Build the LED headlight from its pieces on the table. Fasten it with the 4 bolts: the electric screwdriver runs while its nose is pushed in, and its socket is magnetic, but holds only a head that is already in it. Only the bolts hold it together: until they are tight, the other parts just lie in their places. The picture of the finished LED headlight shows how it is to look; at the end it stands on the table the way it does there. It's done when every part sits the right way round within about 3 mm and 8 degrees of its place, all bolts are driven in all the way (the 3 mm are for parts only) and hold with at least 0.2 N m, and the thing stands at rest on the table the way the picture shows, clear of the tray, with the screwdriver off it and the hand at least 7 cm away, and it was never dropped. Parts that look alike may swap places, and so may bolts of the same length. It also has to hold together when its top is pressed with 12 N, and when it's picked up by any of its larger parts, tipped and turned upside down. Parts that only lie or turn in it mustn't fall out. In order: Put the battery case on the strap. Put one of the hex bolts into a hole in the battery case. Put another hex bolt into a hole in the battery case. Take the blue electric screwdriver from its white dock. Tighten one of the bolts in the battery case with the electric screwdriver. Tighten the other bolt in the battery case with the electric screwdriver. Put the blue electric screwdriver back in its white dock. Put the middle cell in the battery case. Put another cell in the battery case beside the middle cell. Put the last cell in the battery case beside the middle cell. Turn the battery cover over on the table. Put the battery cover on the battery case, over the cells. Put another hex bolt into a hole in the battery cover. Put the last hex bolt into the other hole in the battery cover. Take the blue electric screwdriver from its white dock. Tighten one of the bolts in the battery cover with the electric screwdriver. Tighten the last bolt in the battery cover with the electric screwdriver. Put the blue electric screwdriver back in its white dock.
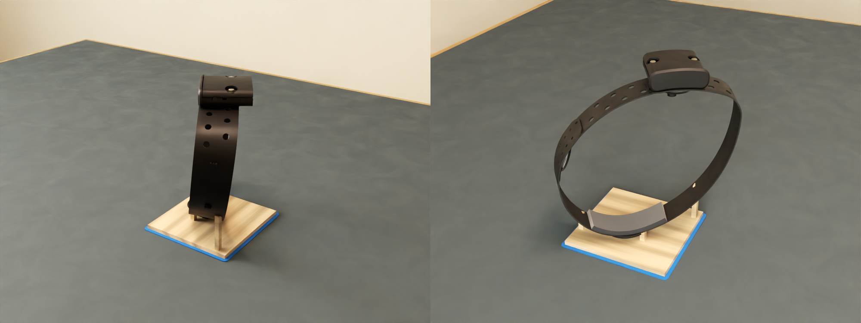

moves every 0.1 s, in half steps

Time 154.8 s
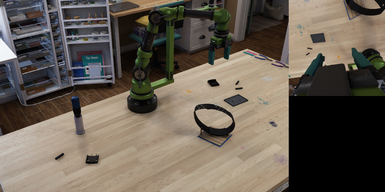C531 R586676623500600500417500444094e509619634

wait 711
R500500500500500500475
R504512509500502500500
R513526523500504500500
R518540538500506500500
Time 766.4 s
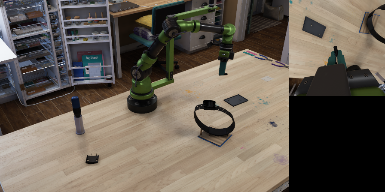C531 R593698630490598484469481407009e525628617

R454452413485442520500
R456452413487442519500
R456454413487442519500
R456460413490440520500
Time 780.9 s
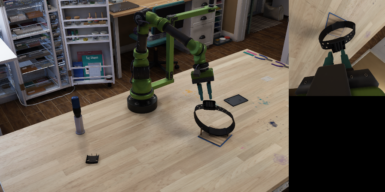C531 R563694562518594473597478487027e494617625

hold
R500500500
hold
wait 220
R500500500502500499472
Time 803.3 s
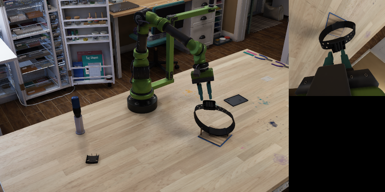C531 R563694562518594473597478487027e494617625

R501502502506498499500
R503504501510498497500
R503506501512496497500
R504508503513496496500
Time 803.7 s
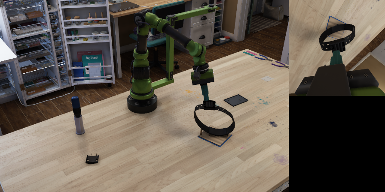C531 R563695563521596480596477488000e494618623

R504508503516496497500
R504508503516496497500
R502508504516496497500
R502508504515496495500
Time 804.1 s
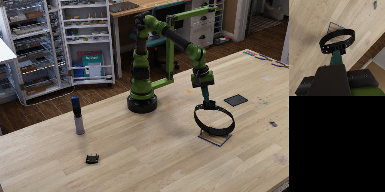C531 R564696563524597493596476488000e494619617

R504506503515496495500
R503508501513496496500
R501508502510498497500
R501508502
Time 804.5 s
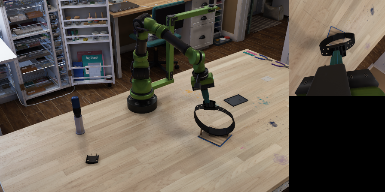C531 R564698564526596502596474488000e493620612

R501508502503500501500
R500508500
R500506500
R500506500
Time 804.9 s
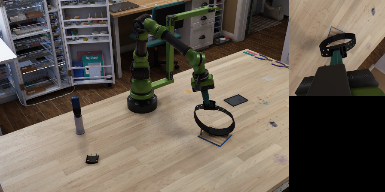C531 R564699564526597503596475487000e493621611

R500504500
R500504500
hold
hold
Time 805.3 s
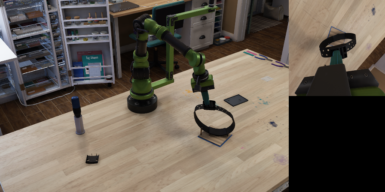C531 R564700564526597503596475487000e493621611

hold
hold
Re510498511
hold
R500502500502504499500
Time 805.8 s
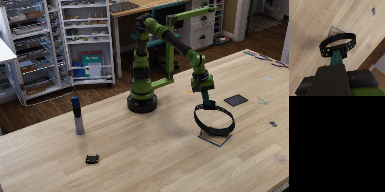C531 R564700564526597503596474487000e495620612

R500502500502508499500
R500502500503510501500
R500502500503508501500
hold
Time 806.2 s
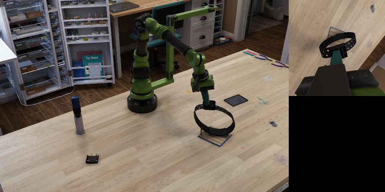C531 R564700564526596502595475481000e495620613

R500502500502502499500
hold
hold
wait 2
R500500500
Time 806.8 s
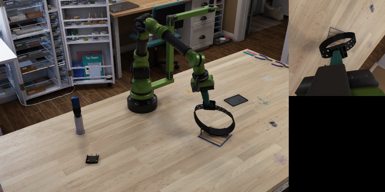C531 R564700564527596503595474480000e495620612

R500498500
R500496500
R500494500498500501528
R499490498496500502500
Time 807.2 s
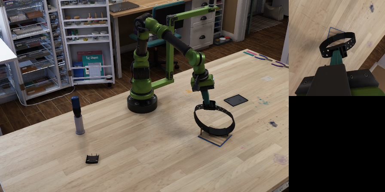C531 R564699564526596502595475481000e495620613

R499486498492500502500
R496486497488500503500
R496490497485500505500
R496490497480500505500
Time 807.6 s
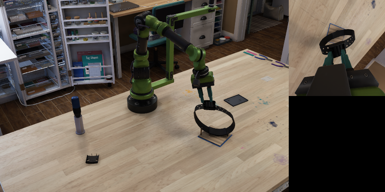C531 R564696563523597493595476483028e495619617

R496490497480500505500
R496490495480502505500
R496492497480502505500
R497492499482500504500
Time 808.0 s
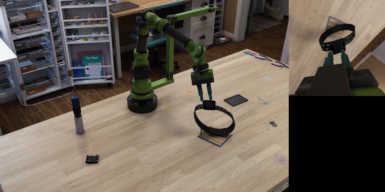C531 R563694563520595478596477486028e495618623

R496492497485500505500
R499496498490500503500
R500498500
hold
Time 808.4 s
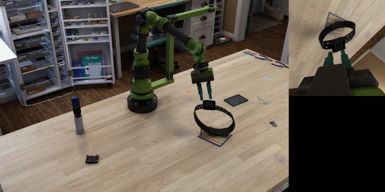C531 R563693562518594472597477487028e495617626

hold
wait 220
R493502495500506500540
R481504487498516496540
R465504477498528492540
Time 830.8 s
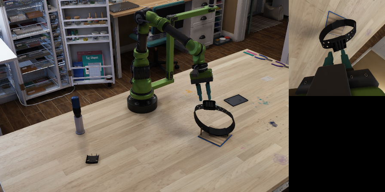C531 R561694561518594471595476482028e495617627

R450506469499538489540
R438508463498546487535
R430510460498554486500
R423512459499558480500
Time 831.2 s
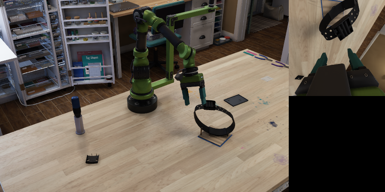C531 R548696553516592464581467452068e493617631

R417514460500558478500
R413516462500556478500
R409516464502556477500
R406514465504556476500
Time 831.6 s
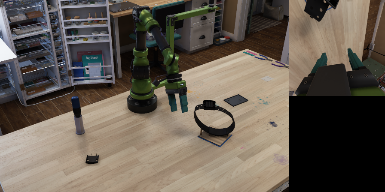C531 R529699545515590458546456423068e491616634

R405514468503554474500
R404516471502554472500
R405520473501552471500
R407524473500550471500
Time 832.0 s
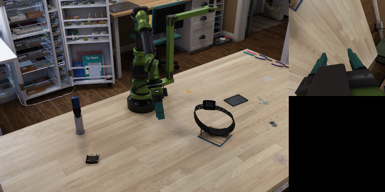C531 R508702538516587454502453412068e490616633

R410528474500548471500
R408530475499546470500
R404530480499546470500
R405532481499546470500
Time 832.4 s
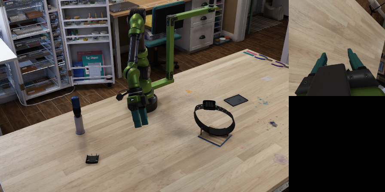C531 R487709533518583447460457419068e486617626

R406536481496544469500
R407540482496544469500e476512450
R410542488497546470500
R415544490496546473500e477518447
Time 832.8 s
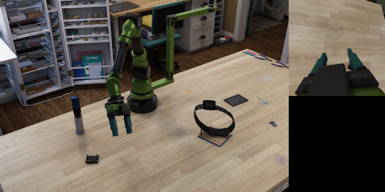C531 R467718529517578439427469439068e481620616

R411546490498546472500e476524441
R416548492498546472500
R415552494499548474500e475532439
R420552499500546478500e482534440
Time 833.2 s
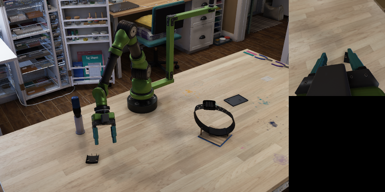C531 R448728527510574433406486470068e475626602

R430550502499540480500
R441542506501534484500e487530455
R454532506501528488500
R473520504501518493500
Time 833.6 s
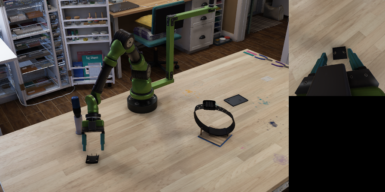C531 R435738528502573432400498496068e472632593

R488510503
R498502501
hold
hold
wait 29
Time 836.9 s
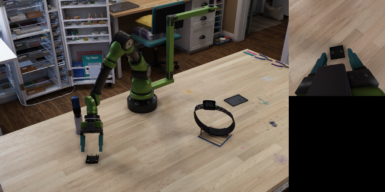C531 R433739529500574432400500499068e471633592

R500508500
R503516501
R503518501
R503520501503500501500
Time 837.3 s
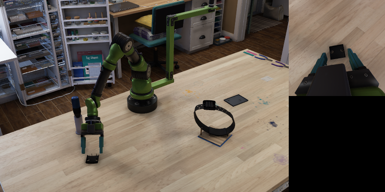C531 R434742529500574432400500499068e470635590

R503518501
R500512500
R499510498
R499508498
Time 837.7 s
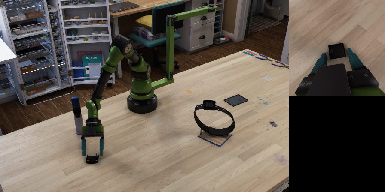C531 R434745529500574433400499499068e470636588

R500504500
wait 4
R500500500500500500483
hold
hold
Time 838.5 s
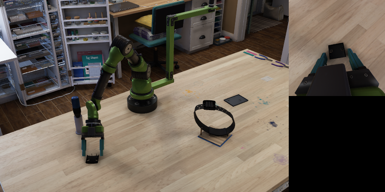C531 R434745529500574433400499499064e470637588

hold
hold
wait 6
R500496500
R498490501
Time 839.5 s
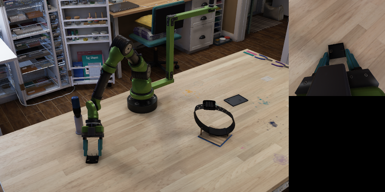C531 R434745529500574433400499499054e470637588

R498486501
R500484500
R500488500
hold
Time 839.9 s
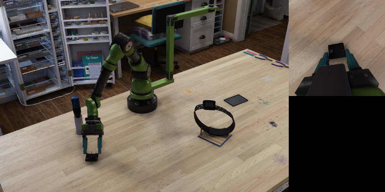C531 R434742529500574433400499499054e471635590

hold
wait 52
R508494498500498496500
R522484500502494490500
R540472501504488485500
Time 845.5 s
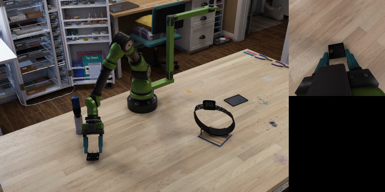C531 R436740529504575434400503497054e471634591

R557462504507482481500
R569456509511474481500
R578454518520468486500
R574460524529464495500
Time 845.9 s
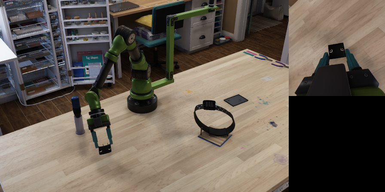C531 R450731531525579443403516480054e475628598

R567472528535464508500
R553484528538466519500
R540494527542468528500
R526504525545472534500
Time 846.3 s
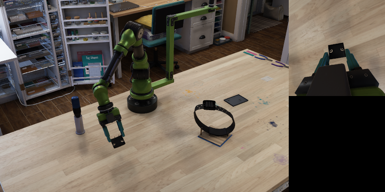C531 R462727537525594475409513460054e484625601

R518510523547478537500
R511514519546480540500e564528458
R507516514546482540500
R505516511548484539500
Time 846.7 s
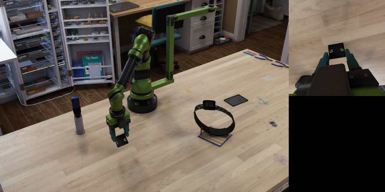C531 R465730541497599511414503449054e497631593

R503516507549486541500
R503516505549488541500
R504516503548488539500
R504516498547488537500
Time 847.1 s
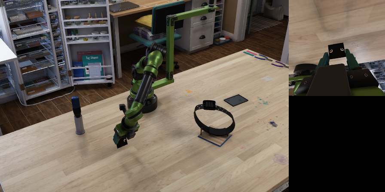C531 R466733542466583544419498441054e510646580

R504516494546488536500
R504514494541492529500
R505512496531494523500
R503514496521496516500
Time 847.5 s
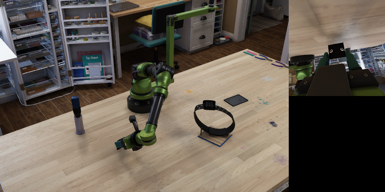C531 R467736541446557562424499435054e516664570

R503516496513498509500
R503514496
R503512496
R504508494496498497500
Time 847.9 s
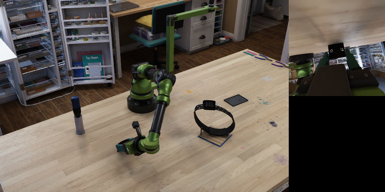C531 R467739540443551565424499435054e517671568

R507504492494498496500
R507504492492500493500
R507504492491500491500
R507504492491500491500
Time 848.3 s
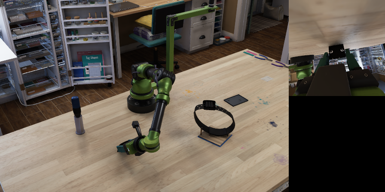C531 R469739539445556562425499434054e516669569

R507506492489500492500
R508504494489500492500
R506504495491500491500
R506504495491500491500
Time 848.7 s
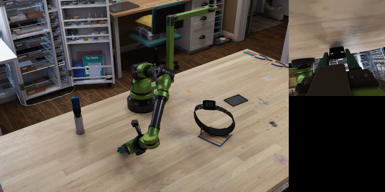C531 R470740537449564558425500434054e515665570

R506504495489500492500
R505504493489500492500
R505504493489500492500
R504504494491500491500
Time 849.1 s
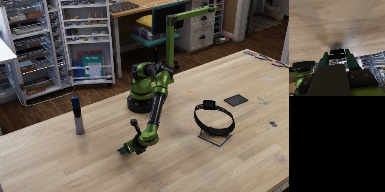C531 R472741536453571552425499434054e514662571

R505504496490500489500e499486507
R505504496489500492500
R505506496489500492500
R505506496491500491500
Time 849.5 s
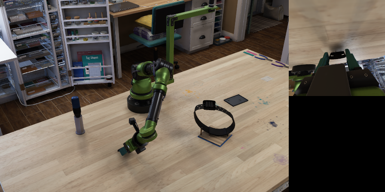C531 R472742535458577547425499434054e514658573

R506506495491500491500
R506506495489500492500
R504504494489500492500
R502506495491500491500
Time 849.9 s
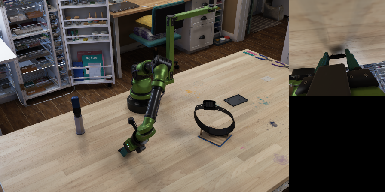C531 R474743534463583541425499434054e513655574

R502506495491500491500
R505506496489500492500
R505508496489500492500
R505506496491500491500
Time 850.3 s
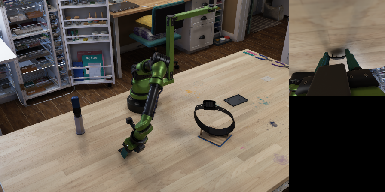C531 R474744533467587536425499434054e511652575

R504506498492500493500
R504506498493500495500
R502504499495500494500
R501502497496500495500
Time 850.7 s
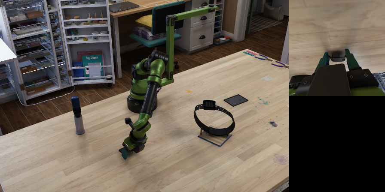C531 R475746532473591531425500434054e509650576

R500502500
hold
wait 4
R500500500500500500515
hold
